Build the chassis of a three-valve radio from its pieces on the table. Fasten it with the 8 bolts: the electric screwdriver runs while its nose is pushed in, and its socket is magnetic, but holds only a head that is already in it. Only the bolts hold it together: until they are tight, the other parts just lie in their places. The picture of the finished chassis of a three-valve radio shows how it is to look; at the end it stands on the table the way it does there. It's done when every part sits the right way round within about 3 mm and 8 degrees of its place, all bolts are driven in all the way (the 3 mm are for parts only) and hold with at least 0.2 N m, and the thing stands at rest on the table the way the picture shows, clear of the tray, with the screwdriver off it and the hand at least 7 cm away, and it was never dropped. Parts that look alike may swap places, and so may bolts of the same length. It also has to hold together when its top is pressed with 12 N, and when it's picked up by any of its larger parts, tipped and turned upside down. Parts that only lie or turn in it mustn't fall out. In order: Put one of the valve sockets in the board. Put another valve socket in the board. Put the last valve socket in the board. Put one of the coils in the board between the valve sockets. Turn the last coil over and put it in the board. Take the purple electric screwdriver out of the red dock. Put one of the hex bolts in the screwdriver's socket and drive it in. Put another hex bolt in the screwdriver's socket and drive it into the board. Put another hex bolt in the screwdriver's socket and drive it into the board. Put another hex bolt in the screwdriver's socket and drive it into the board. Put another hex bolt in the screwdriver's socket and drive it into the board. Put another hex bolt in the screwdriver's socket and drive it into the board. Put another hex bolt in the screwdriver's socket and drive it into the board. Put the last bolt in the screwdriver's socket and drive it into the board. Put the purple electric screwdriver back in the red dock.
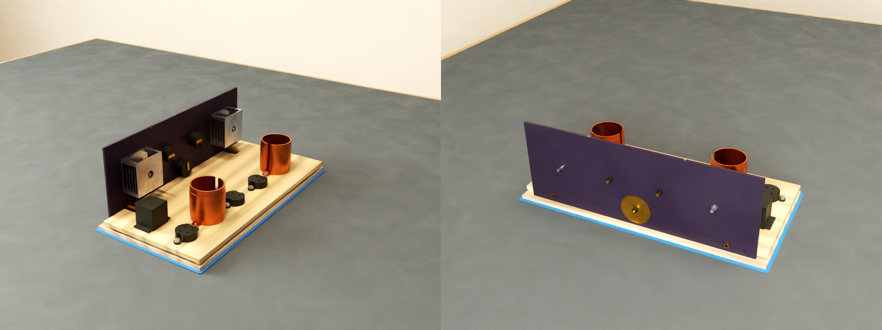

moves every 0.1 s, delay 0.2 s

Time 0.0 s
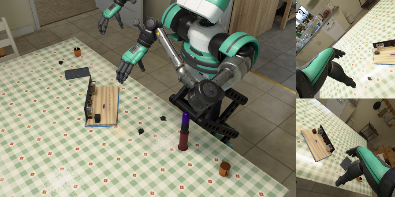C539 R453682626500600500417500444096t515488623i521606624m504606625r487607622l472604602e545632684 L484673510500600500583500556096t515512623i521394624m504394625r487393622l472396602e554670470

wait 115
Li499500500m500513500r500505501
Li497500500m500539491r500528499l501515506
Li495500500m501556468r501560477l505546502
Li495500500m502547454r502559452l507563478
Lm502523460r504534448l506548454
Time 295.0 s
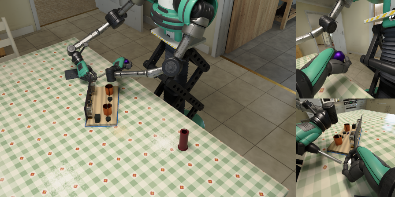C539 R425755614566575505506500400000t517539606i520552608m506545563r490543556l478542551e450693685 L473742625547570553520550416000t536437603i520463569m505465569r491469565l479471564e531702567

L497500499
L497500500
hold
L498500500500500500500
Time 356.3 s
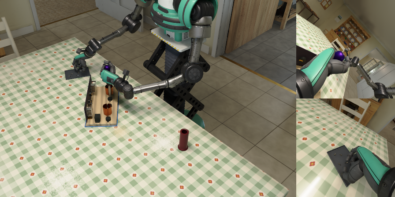C539 R395757633485596475422504562008t517530606i518564608m507543574r490540566l479539559e474708698 L449712589494491599599513508000t536436603i520463569m505464569r491469565l479470563e556708562

L500503499
hold
L500503500
L500503500
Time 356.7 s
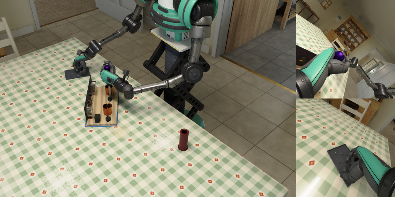C539 R395758633485596475422504562008t517530606i518564608m507543574r490540566l479539559e474708698 L449712589494491599599513508000t536436603i520463569m505464569r491469565l479470563e556708562

hold
L500503499m500493488
hold
L500503500
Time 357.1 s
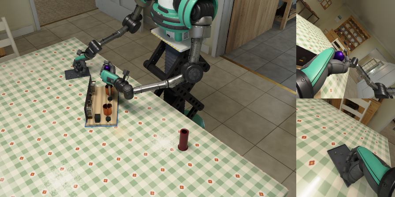C539 R395758633485596475422504562008t517530606i518564608m507543574r490540566l479539559e474708698 L449713589494491599599513508000t536436603i520463569m505464569r491469565l479470563e556708562

L500504500
hold
Lr499491486
hold
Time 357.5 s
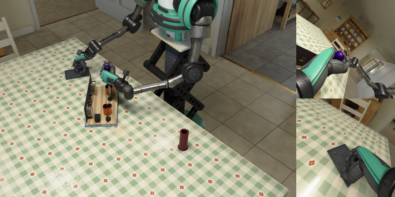C539 R395758633485596475422504562008t517530606i518564608m507543574r490540566l479539559e474708698 L449713589493491599599513508000t535436603i520463569m506464569r491469565l479470563e556708562

hold
hold
Lm500492489
L500501499
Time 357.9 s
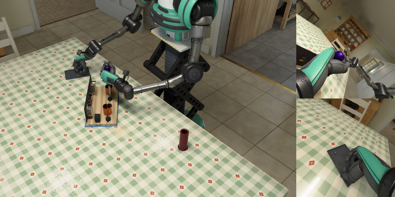C539 R395758633485596475422504562008t517530606i518564608m507543574r490540566l479539559e474708698 L449713589493491599599513508000t535436603i520463569m506465569r491469565l479470563e556708562

L500498499500500500500
L500497499l499491485
L500498499500500500500
hold
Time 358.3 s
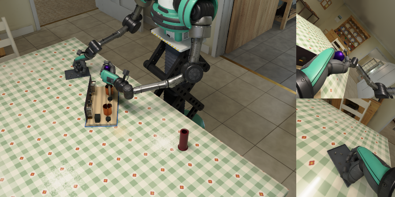C539 R395758633485596475422504562008t517530606i518564608m507543574r490540566l479539559e474708698 L449712589494492599599513507000t535436603i520463569m506465569r491469565l479470563e556708562

hold
hold
hold
hold
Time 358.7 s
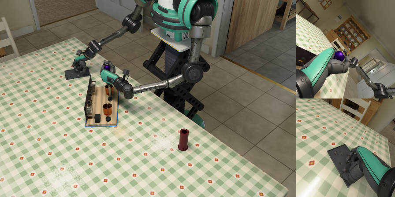C539 R395758633485596475422504562008t517530606i518564608m507543574r490540566l479539559e474708698 L449712589494491599599513508000t535436603i520463569m506465569r491469565l478471563e556708562

hold
hold
Ll500490485
hold
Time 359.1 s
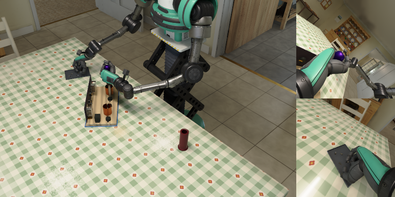C539 R395758633485596475422504562008t517530606i518564608m507543574r490540566l479539559e474708698 L449712589494491599599513508000t535436603i520463569m506465569r491469565l478471563e556708562

hold
hold
hold
hold
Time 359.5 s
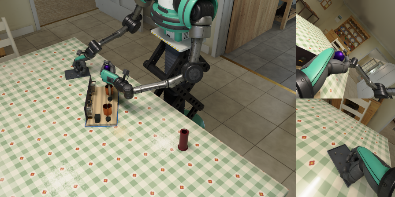C539 R395758633485596475422504562008t517530606i518564608m507543574r490540566l479539559e474708698 L449712589494491599599513508000t535436603i520463569m506465569r491469565l479470563e556708562

hold
hold
hold
Lm499492489
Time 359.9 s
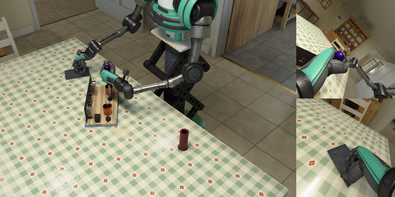C539 R395758633485596475422504562008t517530606i518564608m507543574r490540566l479539559e474708698 L449712589494491599599513508000t535436603i520463569m506465569r491469565l479470563e556708562

hold
hold
Ll501490485
R500500499t500502500i500499500
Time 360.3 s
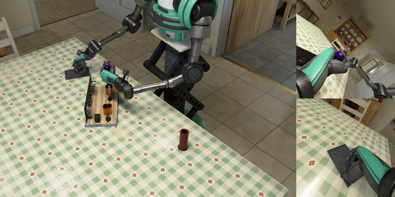C539 R395758633485596475422504562008t517530606i518564608m507543574r490540566l479539559e474708698 L449712589494491599599513508000t535436603i520463569m505465569r491469565l479470563e556708562

R497502497 Lm500492489
R494504495t501506498i501495498m500500498r500500499l500500499 Ll500490485
R494505495499499500500t501511495i502490495m500500497r500500497l500500497
R496505496t502514493i503486493m500500497l501500497
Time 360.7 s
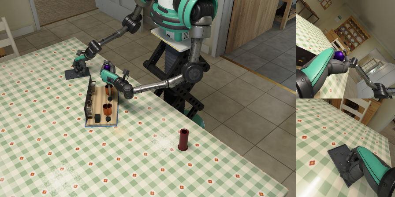C539 R394758632485596475422504562006t517532606i518563608m507543574r490540566l479539559e474708696 L449712589494491599599513508000t535436603i520463569m505465569r491469565l479470563e556708562

R498504498t501512494m500500497r500500497
Rt499493504i498506505m500500502r500500502l500500502 Li502491487
Rt499492503m500500503r500500502l500500502
Rt499492503 Ll499490486
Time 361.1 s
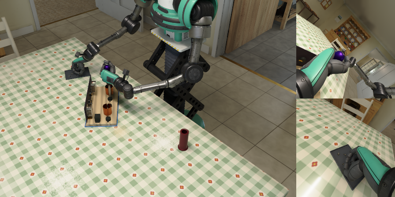C539 R393760631485596474421504561000t519542603i521553603m507543570r490540563l479539556e473708695 L449712589494491599599513508000t535436603i520463569m505465569r491469565l479470563e556708562

Rr500500502l500500502
R500500500t500499501
R500502500l500500501
R500504499 Lm500492489
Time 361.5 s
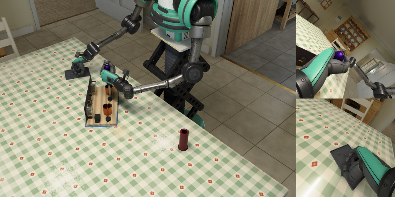C539 R393760631485595474421504561003t518534606i518560608m507543574r490540566l479539559e473708695 L449712589494491599599513508000t536436603i520463569m505465569r491469565l479470563e556708562

R500504499
R500503500
R500499500
hold
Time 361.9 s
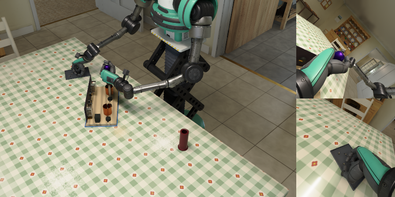C539 R393761631485595474421504561003t518534606i518560608m507543574r490540566l479539560e473708695 L449712589494491599599513508000t536436603i520463569m505465569r491469565l479470563e556708562

Li501491487
R500500500
hold
hold
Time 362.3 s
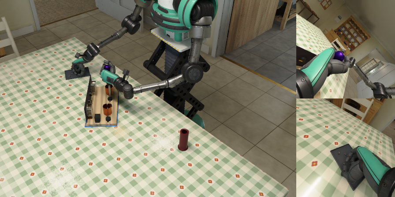C539 R393761631485595474421504561003t518534606i518560608m507543574r490540566l479539560e473708695 L449712589493491599599513508000t536436603i520463569m505465569r491469565l479470563e556708562

Rt500504500i501495500
Rt500505500
Ri501495500
Ri500495499
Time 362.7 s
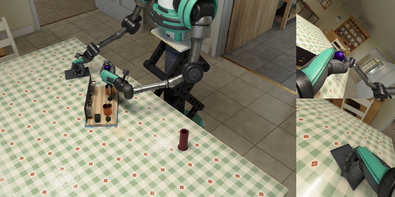C539 R393761631485595474421504561000t518537606i519556608m507543574r490540566l479539560e473708695 L449712589494491599599513508000t536436603i520463569m505465569r491469565l478470563e556708562

Rt500501500
R500500500t500501500i500497500 Ll500490485
Rt500503500
Rt500504500
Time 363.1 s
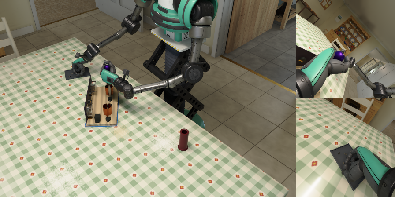C539 R393761631485595474421504561000t518539606i519552608m507543574r490540566l479539560e473708695 L449712589494491599599513508000t536436603i520463569m505465569r491469565l478470563e556708562

Rt500501499i500498499r500500499
R500501500t500501498m500500498r500500497l500500498
Ri501497498m500500497
Rm500500497r500500497l500500497
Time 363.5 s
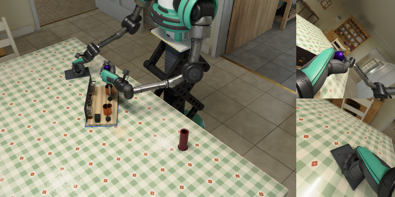C539 R393761631485595474421504561000t518540607i519552608m507543574r490540566l479539560e473708695 L449712589494491599599513508000t536436603i520463569m505465569r491469565l479470563e556708562

Rm500500497r500500497
Rl500501498e517509486 Lr498491487
Rm500500498r500501498
Rl500501499
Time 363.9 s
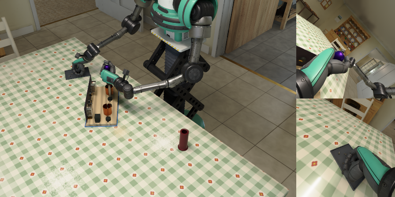C539 R393761631485595474421504561000t517539606i520552608m507543570r490540562l479539557e476709693 L449712589494491599599513508000t536436603i520463569m505465569r491469565l479470563e556708562

Lr499491487
hold
hold
hold
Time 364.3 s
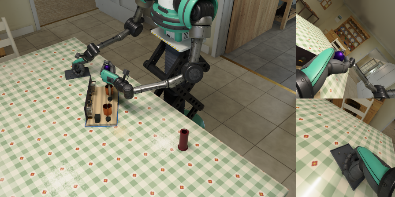C539 R393762631485595474421504561000t517539606i520551608m507543568r490541561l478540555e478710691 L449712589494491599599513508000t536436603i520463569m505465569r491469565l479470563e556708562

hold
hold
Rt501502499
hold
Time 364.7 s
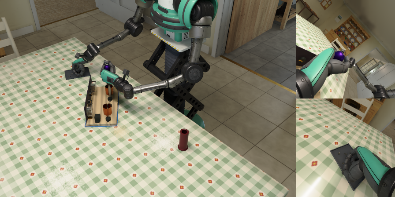C539 R393762631485595474421504561000t517539606i520551608m507543568r490541561l478540555e478710691 L449712589494491599599513508000t536436603i520463569m505465569r491469565l479470563e556708562

hold
hold
hold
hold
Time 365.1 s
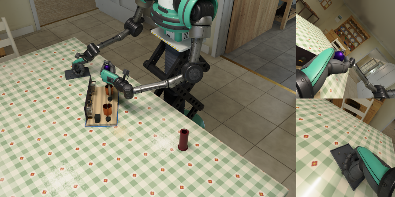C539 R393762631485595474421504561000t518539606i520551608m507543568r490541561l478540555e478710691 L449712589494491599599513508000t536436603i520463569m505465569r491469565l479470563e556708562

hold
Lr500491487
hold
hold
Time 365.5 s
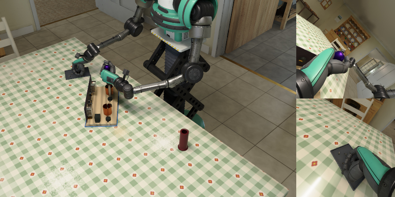C539 R393762631485595474421504561000t518539606i520551608m507543568r490541561l478540555e478710691 L449712589494491599599513508000t536436603i520463569m505465569r491469565l479470563e556708562

hold
Lr499491487
hold
hold
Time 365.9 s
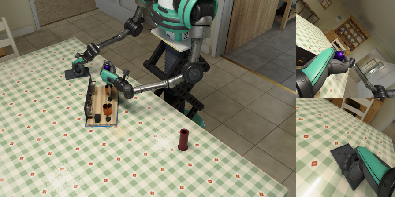C539 R393762631485595474421504561000t518539606i520551608m507543568r490541561l478540555e478710691 L449712589494491599599513508000t536436603i520463569m505465569r491469565l479470563e556708562

R501498500 L500498500
R502491499500497500500 L500491500
R503485499499492500500 L502482502498502502500l499491485
R507487497496483499500 L508473509495507506500i501491487
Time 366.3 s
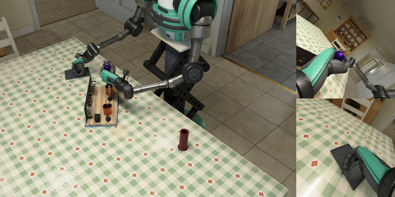C539 R393761631485596474421504561000t518539606i520551608m507543568r490541561l478540555e478710692 L449712589493491599599513508000t536436603i520463569m505465569r491469565l479470563e556708562

R512494495494474497500 L514470517491512511500
R514498494493469497500 L517470522489516516500
R514498494492468497500e493486537 L518474525488518518500
R514498493492468497500 L518483526487519519500
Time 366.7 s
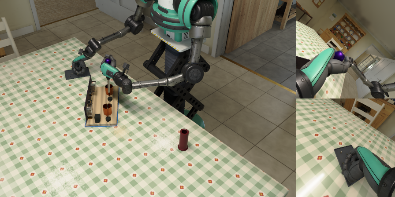C539 R397757628496594467407509536000t518539606i520551608m507543568r490541561l478540555e478708703 L453701593506499600597524494000t536436603i520463569m505465569r491469565l478471563e555706559

R514498492492468497500 L519492526487520519500
R514497491492467497500 L520495526488520518500
R513497491492467496500 L521496525488520518500l500490485
R513497492492468496500 L521496526487520519500
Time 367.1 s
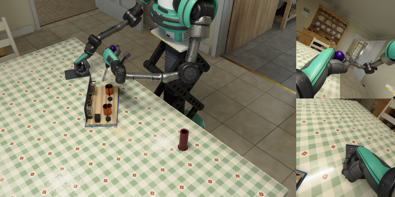C539 R404756625517590460402515490000t518539606i520551608m507543568r490541561l478540555e472701715 L462696604530522593582544463000t536436603i520463569m505465569r491469565l478471563e548704557

R513498492492468497500 L520500526487519519500
R513498492492468497500 L518514523489517517500e488495500
R513498491492468497500 L515529519491514514500
R514497490492467497500 L512540515492511511500
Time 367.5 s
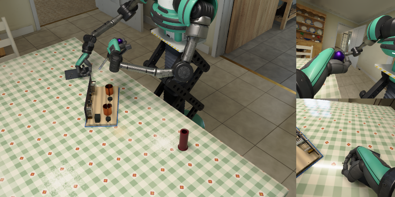C539 R411756622540585465418516445000t518539606i520551608m507543568r490541561l478540555e463694716 L471697614545547576555553435000t536436603i520463569m505465569r491469565l479471563e542702557

R515497489492467496500 L511546512494509509500
R514497488492468496500 L510548511495508508500r498491487l500490486
R514498489492470497500 L509546511495507508500
R513498490493472498500 L508541510495507507500
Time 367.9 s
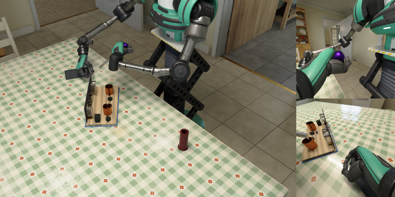C539 R417755618558579479453512413000t518539606i520551608m507543568r490541561l478540555e457695705 L476715620548560564536553423000t535436603i520463569m505465569r491469565l479471563e541704561

R512498492494475498500 L507536508495506506500r499491487
R510498493495479498500 L502530507496505506500
R509499494497483498500 L497524505497503505500
R506502495498487499500 L492516502
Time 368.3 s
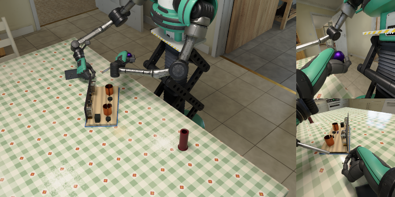C539 R423754615565576496490503401000t518539606i520551608m507543568r490541561l478540555e452695691 L479733624548568556524551417000t535436603i520463569m505465569r491469565l479470563e539705564

R504504497499491500500 L490510500498500502500
R502503499499496500500 L493504499
R501500500 L497500500499500501500
L500499500
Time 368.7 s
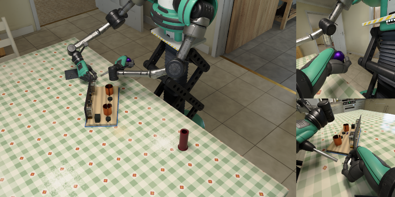C539 R425755614566575505507500400000t518539606i520551608m507543568r490541561l478540555e451694684 L475740625548570553520550416000t535436603i520463569m505465569r491469565l479470563e535704567

hold
L500499500500500502500
L500499500
hold
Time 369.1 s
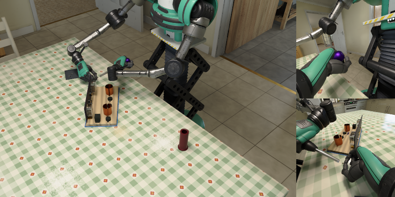C539 R426755614566575504507500400000t518539606i520551608m507543568r490541561l478540555e451694685 L475740625547570553520550416000t535436603i520463569m505465569r491469565l479470563e535704567

hold
hold
hold
Lr500491487
hold
hold
hold
hold
Lr499491487
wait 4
Rt500504499i500497498m500501499r499500499l501500499 L499502500500500500500m501492490
Ri500496497m500500497r499501498l500501498 L496505500
Rr500501497 L495505500
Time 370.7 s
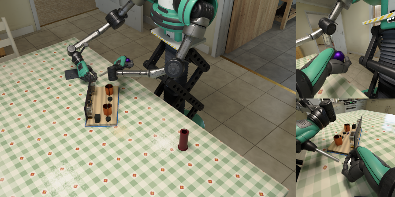C539 R426755614566575504506500400000t518539606i520551608m507543568r490541561l478540555e451694685 L475740625547571553520550416000t535436603i520463569m505465569r491469565l479470563e535704567

Rt501504498m500500497l500501498
Rm500501498r500501498l500501498 Lm500492489
Rm500501498r500501498 L500499499
Rm500501498
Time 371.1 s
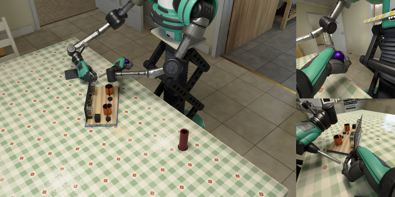C539 R426755614566575504506500400000t518539606i519552608m507544565r490542558l478542553e451694685 L474742625547570553520550416000t535436603i520463569m506464569r491469565l479470563e533704568

Rl500500499 Lr498491487
Lm499492489
hold
Lr499491487
hold
